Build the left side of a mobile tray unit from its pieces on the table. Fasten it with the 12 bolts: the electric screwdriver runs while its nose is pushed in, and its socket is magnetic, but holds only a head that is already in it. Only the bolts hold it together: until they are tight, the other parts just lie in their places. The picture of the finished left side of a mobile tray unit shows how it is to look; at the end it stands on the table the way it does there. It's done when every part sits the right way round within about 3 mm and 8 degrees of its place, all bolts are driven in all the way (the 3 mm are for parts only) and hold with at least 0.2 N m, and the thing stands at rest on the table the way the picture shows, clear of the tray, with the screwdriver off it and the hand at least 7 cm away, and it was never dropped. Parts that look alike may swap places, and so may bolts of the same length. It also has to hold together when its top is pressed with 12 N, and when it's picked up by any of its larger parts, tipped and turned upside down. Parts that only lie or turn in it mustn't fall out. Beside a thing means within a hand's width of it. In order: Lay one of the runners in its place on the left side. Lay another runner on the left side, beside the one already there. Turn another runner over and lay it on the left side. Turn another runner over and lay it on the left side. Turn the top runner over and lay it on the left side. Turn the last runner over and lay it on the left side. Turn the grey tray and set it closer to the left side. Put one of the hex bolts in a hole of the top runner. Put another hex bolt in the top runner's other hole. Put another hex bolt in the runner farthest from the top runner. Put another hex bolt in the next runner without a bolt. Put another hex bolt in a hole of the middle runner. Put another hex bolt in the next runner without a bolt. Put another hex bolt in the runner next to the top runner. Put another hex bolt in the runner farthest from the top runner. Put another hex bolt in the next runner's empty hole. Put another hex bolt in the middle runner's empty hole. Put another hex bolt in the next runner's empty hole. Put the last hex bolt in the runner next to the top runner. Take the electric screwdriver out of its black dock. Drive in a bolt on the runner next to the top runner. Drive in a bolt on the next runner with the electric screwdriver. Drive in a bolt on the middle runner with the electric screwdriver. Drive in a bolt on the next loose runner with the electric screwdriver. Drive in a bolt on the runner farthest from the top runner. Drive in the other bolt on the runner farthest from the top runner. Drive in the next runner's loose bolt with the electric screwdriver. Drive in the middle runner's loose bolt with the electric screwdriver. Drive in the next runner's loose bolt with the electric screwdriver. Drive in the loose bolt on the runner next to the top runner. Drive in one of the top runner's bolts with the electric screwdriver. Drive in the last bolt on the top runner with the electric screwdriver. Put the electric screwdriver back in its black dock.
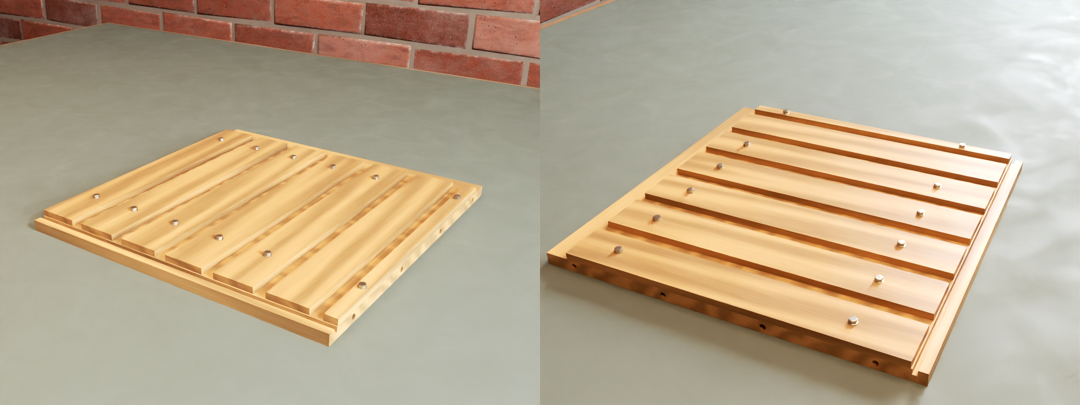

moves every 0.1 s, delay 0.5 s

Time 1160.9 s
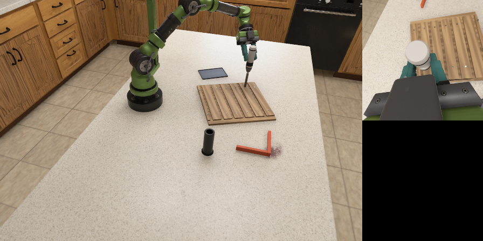C540 R582646529514570430402501481033e508585535

hold
R500505500
hold
hold
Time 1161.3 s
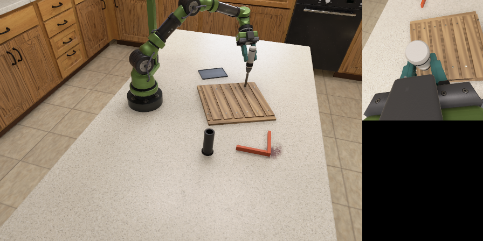C540 R583647529514570430402500481033e508586535

R499505500
hold
hold
hold
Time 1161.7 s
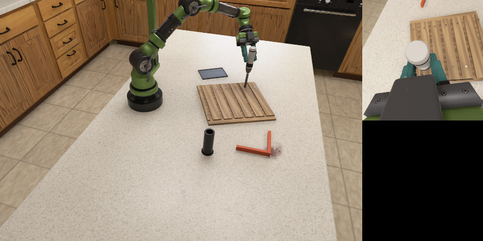C540 R583647529514570430402500481033e508586535

hold
hold
R500505500
hold
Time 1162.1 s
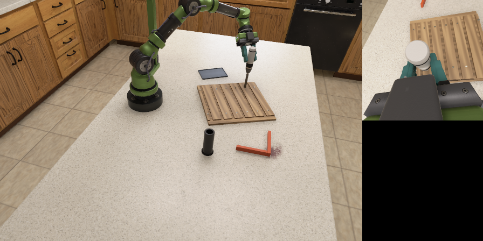C540 R583647529514570430402500481033e508586535

hold
hold
R499505500
hold
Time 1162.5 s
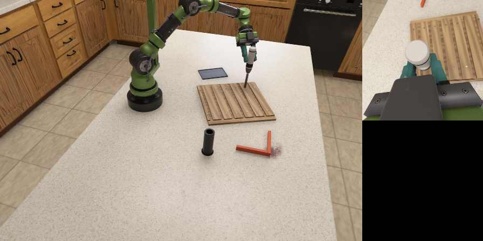C540 R583647529514570430402500481033e508586535

hold
R500505500
hold
hold
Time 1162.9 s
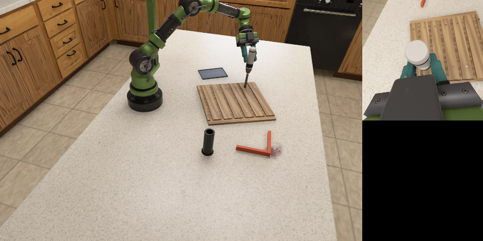C540 R583648529514569429402500481033e508586535

hold
hold
hold
hold
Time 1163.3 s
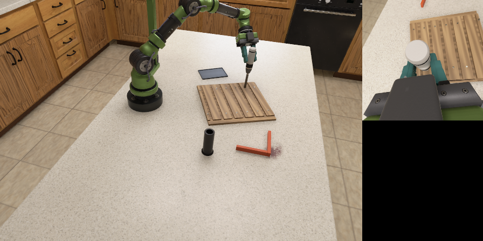C540 R583648529514569429402500481033e508586535

hold
hold
hold
hold
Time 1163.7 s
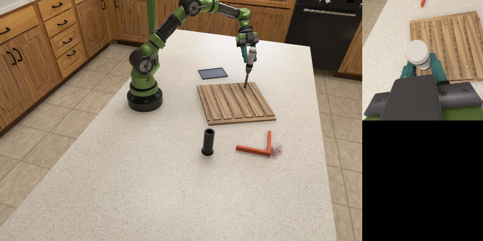C540 R583648529514569429402500481033e509586535

hold
hold
hold
hold
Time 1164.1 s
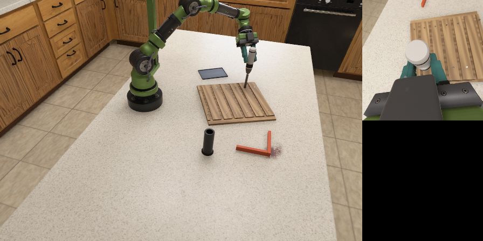C540 R583648529514569429402500481033e508586535

hold
hold
hold
hold
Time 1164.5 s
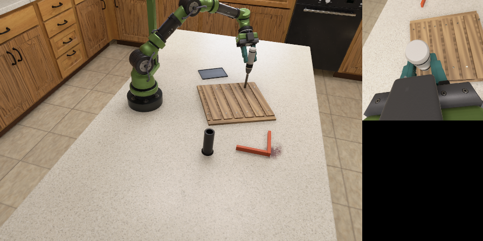C540 R583648529514569429402500481033e509586535

hold
hold
hold
hold
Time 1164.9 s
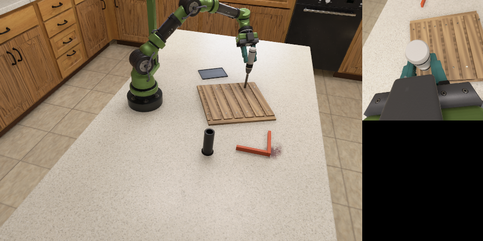C540 R583648529514569429402500481033e509586535

hold
hold
hold
hold
hold
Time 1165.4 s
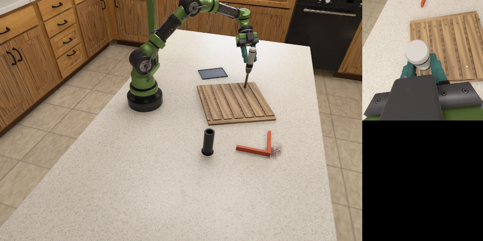C540 R583648529514569429402500481033e509586535

hold
hold
hold
hold
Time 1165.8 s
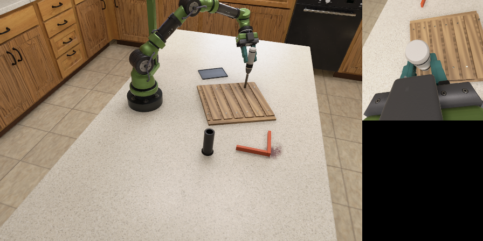C540 R583648529514569429402500481033e509586535

hold
hold
hold
hold
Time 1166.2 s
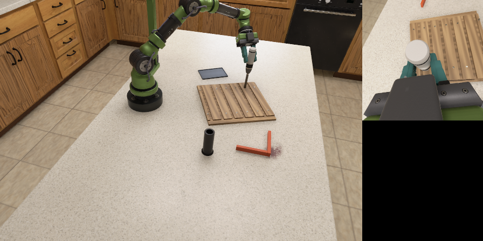C540 R583648529514569429402500481033e509586535

hold
hold
hold
hold
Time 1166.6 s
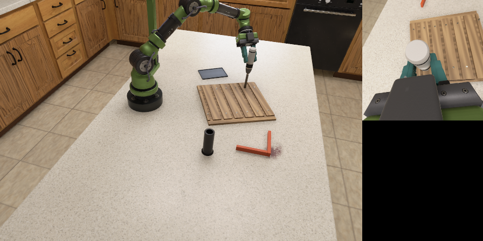C540 R583648529514569429402500481033e509586535

hold
hold
hold
hold
hold
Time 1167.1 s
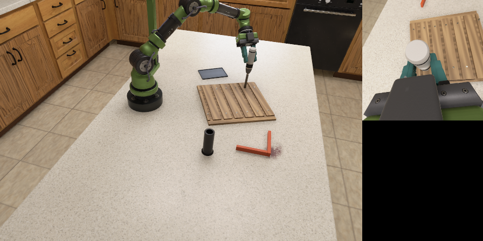C540 R583648529514569429402500481033e509586535

hold
hold
hold
hold
